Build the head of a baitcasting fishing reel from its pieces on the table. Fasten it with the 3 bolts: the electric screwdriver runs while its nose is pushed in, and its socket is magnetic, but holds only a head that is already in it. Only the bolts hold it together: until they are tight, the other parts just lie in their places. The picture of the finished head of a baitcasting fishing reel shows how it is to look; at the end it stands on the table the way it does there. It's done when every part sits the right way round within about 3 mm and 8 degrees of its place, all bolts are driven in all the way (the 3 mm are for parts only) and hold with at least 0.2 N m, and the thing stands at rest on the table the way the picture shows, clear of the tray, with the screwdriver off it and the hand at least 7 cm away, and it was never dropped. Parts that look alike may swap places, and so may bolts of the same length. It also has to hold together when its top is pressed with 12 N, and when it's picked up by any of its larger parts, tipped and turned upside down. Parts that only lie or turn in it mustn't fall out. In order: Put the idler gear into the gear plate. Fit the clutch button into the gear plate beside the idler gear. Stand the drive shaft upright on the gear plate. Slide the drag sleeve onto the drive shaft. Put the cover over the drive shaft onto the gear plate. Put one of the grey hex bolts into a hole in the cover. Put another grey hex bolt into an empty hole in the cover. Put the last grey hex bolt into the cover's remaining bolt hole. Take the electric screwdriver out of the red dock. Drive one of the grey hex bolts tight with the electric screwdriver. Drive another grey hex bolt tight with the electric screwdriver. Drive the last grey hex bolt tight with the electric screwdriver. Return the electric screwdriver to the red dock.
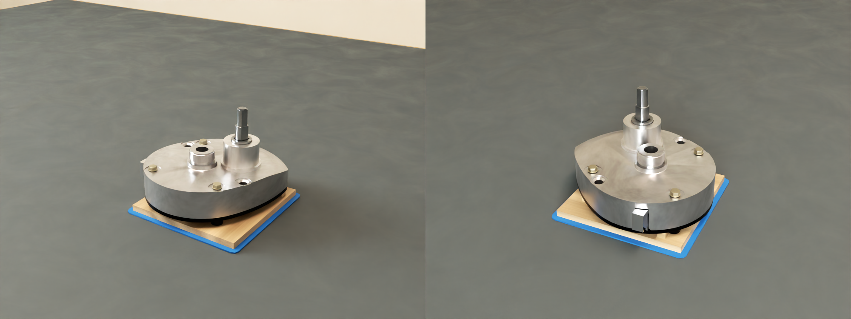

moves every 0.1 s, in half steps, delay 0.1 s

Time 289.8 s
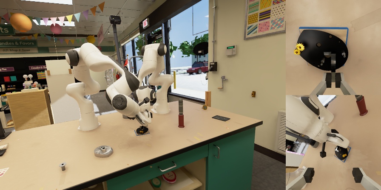C511 R487568473522547585558564450075e407474496 L497607514500600499475500597007e525465574

L498506499
L498506499
hold
L499504497
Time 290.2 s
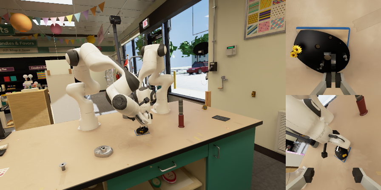C511 R487568473522547585558564450075e407474496 L497609513500600499475500597007e524466573

L498504499
L497504501
L496506499
L498506499
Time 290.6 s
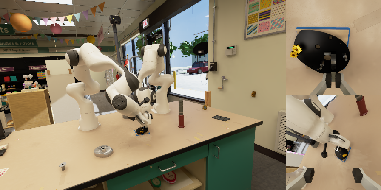C511 R487568473522547585558564450075e407474496 L497609514500600499475501597007e524466573

L501504498
hold
L503506499
L504506501
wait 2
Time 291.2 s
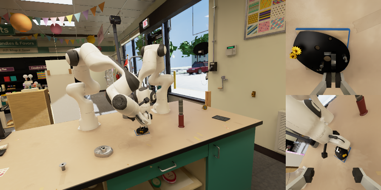C511 R487568473522547585558564450075e407474496 L497609513500600499475501597007e524466573

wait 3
L503504499
L501504498
L499502497500498500514
L499502497500498500511
hold
hold
L500496500
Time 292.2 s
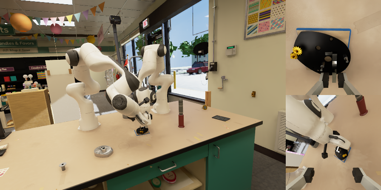C511 R487568473522547586558564450075e407474496 L497609513500600500474500597018e524466572

L502484501
L503468499
L502454501
L501446503
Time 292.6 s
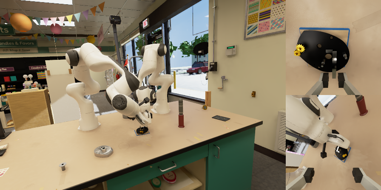C511 R487568473522547586558564450075e407474496 L497606513500600499474501597018e525464575

L501452503
L502466501
L502484501
hold
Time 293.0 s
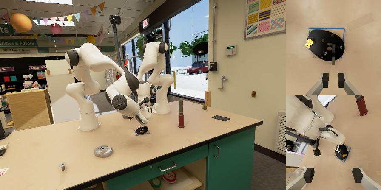C511 R487568473522547586558564450075e406474496 L497596514500600499474501597018e528459583

hold
hold
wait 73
L500500500500502500504
L497512498
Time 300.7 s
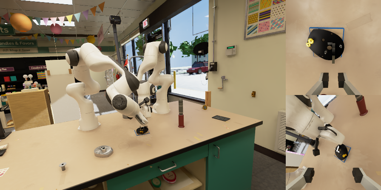C511 R487568473522547586558564450075e407474496 L497596514500600499475500597018e528459583

L494526498
L493536500501502498497
L494538498
L495526497
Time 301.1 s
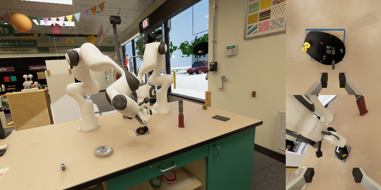C511 R487568473522547585558564450075e407474496 L496601513500600500476500597020e527461579

L498510499502500501500
hold
hold
hold
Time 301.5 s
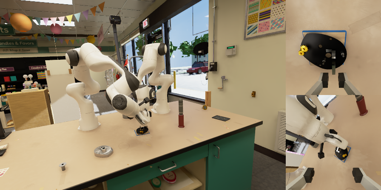C511 R487568473522547585558564450075e407474496 L496604513500600501476499597019e526463576

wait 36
L500506500
L500512500
L501518503
L499522502e486512488
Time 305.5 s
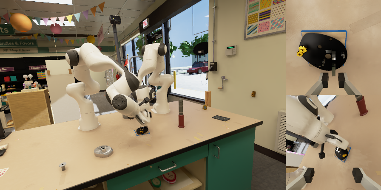C511 R487568473522547585558564450075e407474496 L496606513500600501476499597019e525464575

L500522500
L500514500
L501508498
L500504500
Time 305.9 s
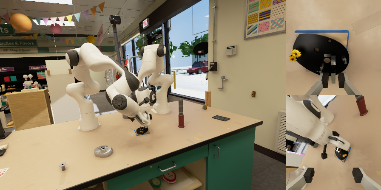C511 R487568473522547585558564450075e407474496 L496609513500600501476499597019e523466572

L500502500
hold
L500500500500500500481
hold
hold
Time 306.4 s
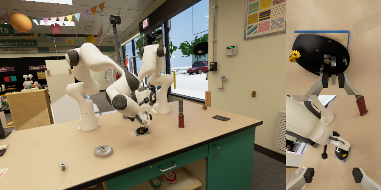C511 R487568473522547585558564450075e407474496 L496610513500600501476499597011e523467572

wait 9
L503500499
L504502501
L506502502
L506502502
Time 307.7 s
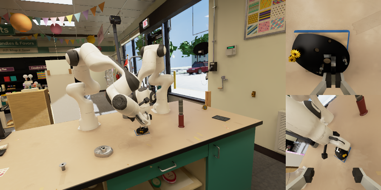C511 R487568473522547585558564450075e407474496 L496610513500600501476499597007e523467572

L506502502
hold
L503502502
hold
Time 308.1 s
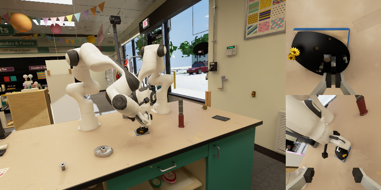C511 R487568473522547585558564450075e407474496 L497610513500600501476499597007e524466572

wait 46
L500502500500500500514
L499502502500500500512
hold
L498498499
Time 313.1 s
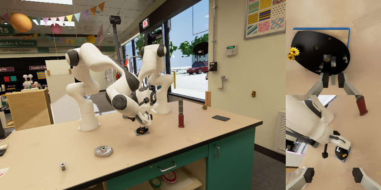C511 R487568473522547586558564450075e407474496 L497610514500600501476499597020e523467572

hold
L501488498
L500474500
L501456498
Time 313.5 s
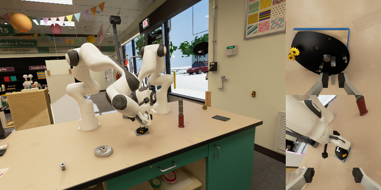C511 R487568473522547586558564450075e407474496 L497609514500600501476499597019e524466573

L500446500
L499448497
L498460499
L500478500
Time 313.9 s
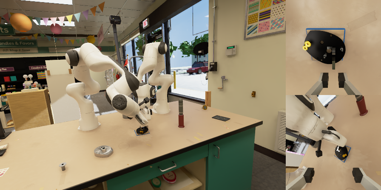C511 R487568473522547586558564450075e406474496 L497599513500600500476500597019e527461581

hold
hold
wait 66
L502498501500500500540
L502492501500500500540
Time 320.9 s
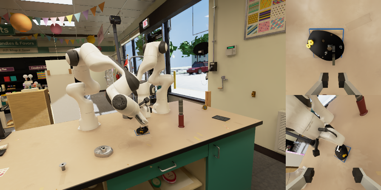C511 R487568473522547586558564450075e407474496 L497596513500600500476499597019e528459583

L503480499500498500540
L511464498500492500534
L523448494500484500500
L543438490500474500500
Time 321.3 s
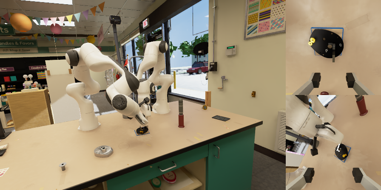C511 R487568473522547586558564450075e407474496 L499590513500600500472500596063e531456589

L559432487500464500500
L573430484500456500500
L579428483501450498500
L582428482503450499500
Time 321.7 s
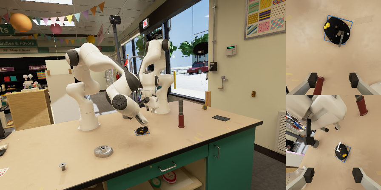C511 R487568473522547586558564450075e406474496 L512576510499600500446500584063e537452601

L584428482500450500500
L585434485500448500500
L583440491501448498500
L586448497503446499500
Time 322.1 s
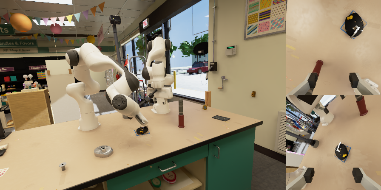C511 R487568473522547586558564450075e407474496 L529561507499600500418500558063e542451610

L588454501501444498500
L590462505501442498500
L593466509500442500500
L596468511500442500500
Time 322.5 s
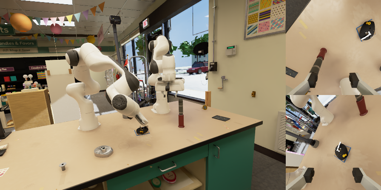C511 R487568473522547586558564450075e407474496 L548552508499600500402499519063e544450617

L595468513501442498500
L590474520501442498500
L587480525500444500500
L585486528500444500500e509502516
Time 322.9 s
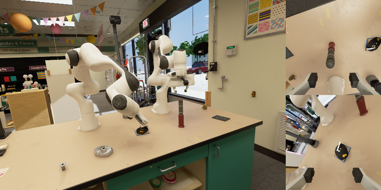C511 R487568473522547586558564450075e407474496 L566546511500600500402500480063e545450620

L586492529501442498500
L587498532501442498500
L586502536500442500500
L583502541500442500500
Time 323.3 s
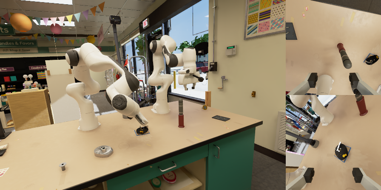C511 R487568473522547585558564450075e407474496 L587545519500600500423499436063e546451623

L580498546500442500500
L575498553501444498500
L572498558501444498500
L570500561500442500500
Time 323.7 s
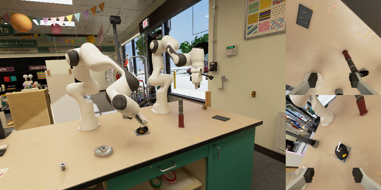C511 R487568473522547585558564450075e407474496 L603544529500600500457500410063e545451626

L569502563500442500500
L568504564501442498500
L568506564501442498500
L563512568500444500500
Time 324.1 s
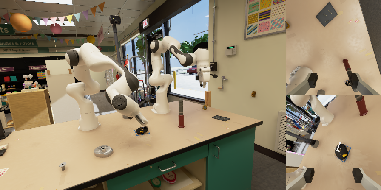C511 R487568473522547585558564450075e406474496 L618545543500600500500500400063e544451627

L555522573502444501500
L553530576502442501500
L550536577501442498500
L546540579501442498500
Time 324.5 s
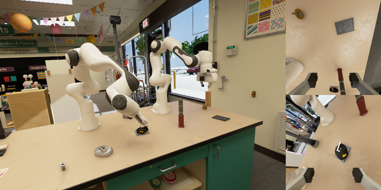C511 R487568473522547585558564450075e407474496 L628549557499600500538500407063e544451627

L541540578501444498500
L537544578500444500500
L535544577500444500500
L530552580501446498500
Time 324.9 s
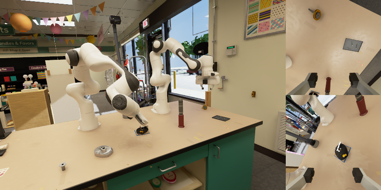C511 R487568473522547585558564450075e407474496 L637558573499600500573500432063e546451625

L524558579501448498500
L519566580501448498500
L514568579500450500500
L512568580500450500500
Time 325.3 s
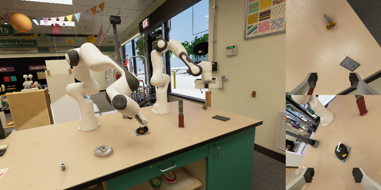C511 R487568473522547585558564450075e406474496 L643572593500600500596500471063e554451620

L513566578501450498500
L513562571501456498500
L509556562500464500500
L505540542500474500500
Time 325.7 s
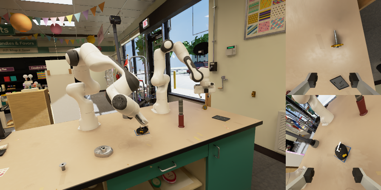C511 R487568473522547585558564450075e406474496 L646585608500600499600500506063e565454614

L503524524503482499500
L502510508
hold
L500500500
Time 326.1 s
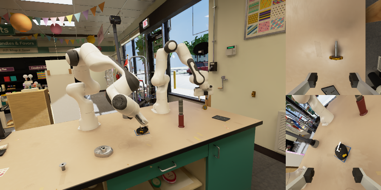C511 R487568473522547585558564450075e407474496 L646590613500600500598500517063e568455612

hold
hold
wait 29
L504508498
L511522491
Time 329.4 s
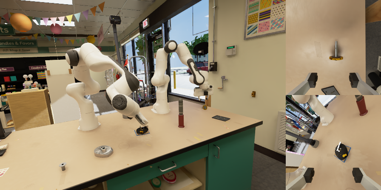C511 R487568472522547585558564450075e406474496 L647591613500600500599500517063e569455611

L515542488
L512558489500502500500
L506560494
L502548497
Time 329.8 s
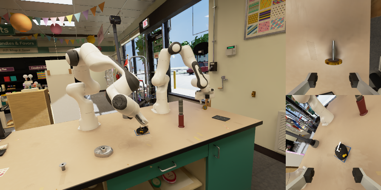C511 R487568473522547585558564450075e407474496 L649600611499600500599500516063e577459605

L503530499
L500514500
hold
L500500500
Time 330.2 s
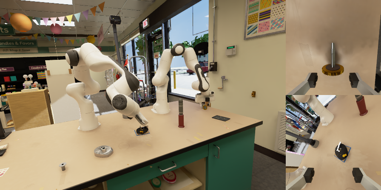C511 R487568472522547585558564450075e407474496 L649605611500600500599500516063e583463602

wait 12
L500502500
L499510502
L497518501
L497522498
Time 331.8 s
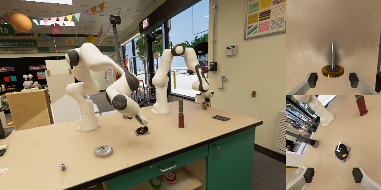C511 R487568473522547585558564450075e407474496 L649607611500600500599500516063e584464602

L499520497498502499500
L500518500
L503512499500500500500
hold
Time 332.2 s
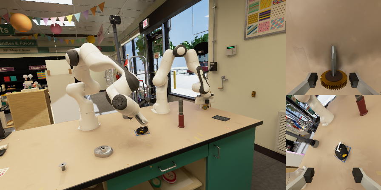C511 R487568473522547585558564450075e407474496 L649611611500600500599500515063e588466601

L500502500
hold
L500500500500500500460
L500500500500500500460
L500500500500500500460
L500500500500500500460
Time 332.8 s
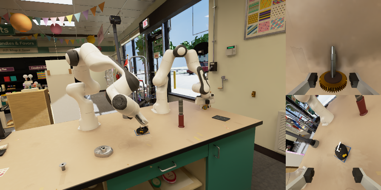C511 R487568473522547585558564450075e407474496 L649611611500600500599500515057e589467601

L500500500500500500490
L500500500500500500490
L500500500500500500490
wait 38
R500498500500500500460 L500498500
R502496504505502496460 L500488500
R507490512510508492460 L501474498
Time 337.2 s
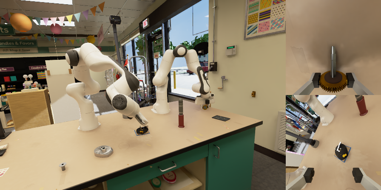C511 R488568473523546586559564450072e406474496 L649611611500600500599500516049e588467601

R511484519519514486460 L501454496500502500500
R517474528525518481465e492496502 L501440488500508500500
R518470534534524475500 L503436473501518498500
R523462537539528471500 L502442453502528501500
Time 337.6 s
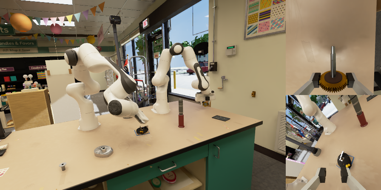C511 R491563479539526588561564454022e404472496 L649599608500600500600500509049e578460603

R523462537542530470500 L503452430503542502500
R522462539543530468500 L505460414504552501500
R521464541543530468500 L502466403503556499500
R521464541540530469500 L500468399502558501500
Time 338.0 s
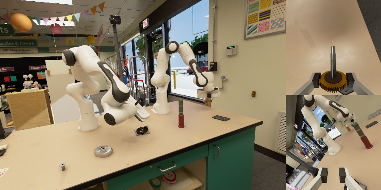C511 R496555487559489580566563460022e401472495 L650590591500600503596501473049e571457603

R525464541535526473500 L495470400502558501500
R527464539530520477500 L490472404503556499500
R524470536523514484500 L482472404503556499500
R519478529513510492500 L475472404502556501500
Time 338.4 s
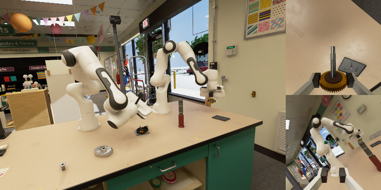C511 R500548494566464566570560462022e401473494 L648585572501600505579502439049e568456602

R514486522507504497500 L472470405502556501500
R513490513 L470474405503554499500
L464478406503554499500
L457478409502554501500
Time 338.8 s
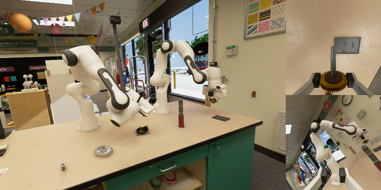C511 R503545498567460562570561463022e402472496 L642579552503600506548504412049e565456599

L447474414502554501500
L440470417503556499500
L435468421503556499500
L434468422503554502500
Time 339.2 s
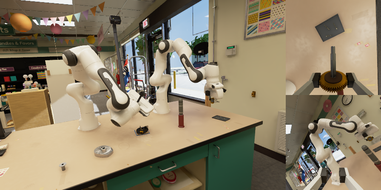C511 R503545498567460562570561463022e402472496 L629573531506600507502507400049e559455598

L434474427503554502500
L434478429502554501500
L428476435502554501500
L422472441503554499500
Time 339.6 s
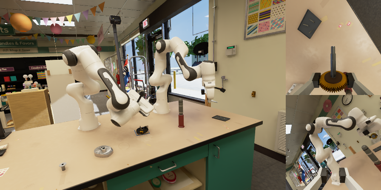C511 R503545498567460562570561463022e402472496 L617569518507600506467508406049e556454597

L412474448503556499500
L407478455503556502500
L406476457503554502500
L408474458503554502500
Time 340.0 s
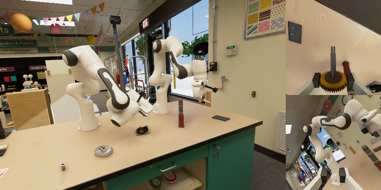C511 R503545498567460562570561463022e402472496 L598563507510599505431510428049e551453598

L406472464503554499500
L402472473503554499500
L399476483502554501500
L397478489503554502500
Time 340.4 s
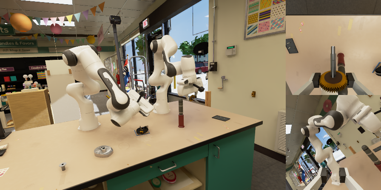C511 R503545498567460562570561463022e402472496 L575557500512599502406512467049e545452602

L401478494503556502500
L402476495504556501500
L400476503504554501500
L396474512503554502500
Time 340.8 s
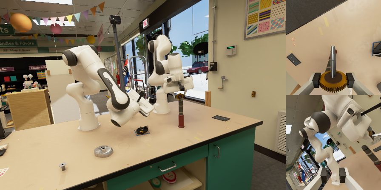C511 R503545498567460562570561463022e402472496 L556553499512599501401512503049e542451605

L399470521502556501500
L403470526503556502500
L407470531504556501500
L411472532504554501500
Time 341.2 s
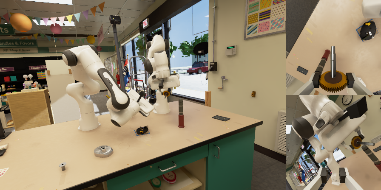C511 R503545498567460562570561463022e402472496 L535547503511599498411510544049e538450613

L419474528502548501500
L431480521503540502500
L451488515502528501500
L473494508502516501500
